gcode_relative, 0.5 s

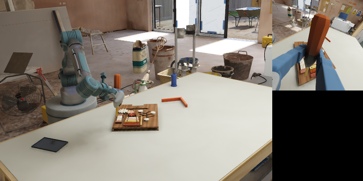R 575 -23 204, -22 89 -41, 97 24 0, 33. Base. Camera 1688 -878 713, -71 62 -34, 67 74 -5

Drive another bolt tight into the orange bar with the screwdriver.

G91 G1 X21.5 Y26.5 Z-10.7 A6.6 B1.7 C-0.2 S19.5
